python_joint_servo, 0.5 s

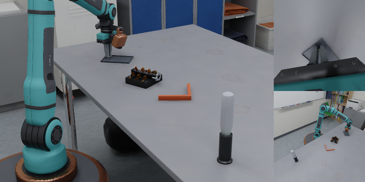R joints -6 6 112 0 62 106, 674 62 19, -1 1 -100, 98 -17 -1, 8. Base. Camera -1161 -1178 764, 79 47 -40, 49 -87 -3
arm.servo_j([-0.101, 0.111, 1.954, 0.001, 1.076, 1.843])
arm.gripper.move(0.008)
base.move(0.000, 0.000, 0.000)

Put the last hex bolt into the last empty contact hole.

arm.servo_j([-0.102, 0.114, 1.956, -0.002, 1.075, 1.454])
arm.gripper.move(0.006)
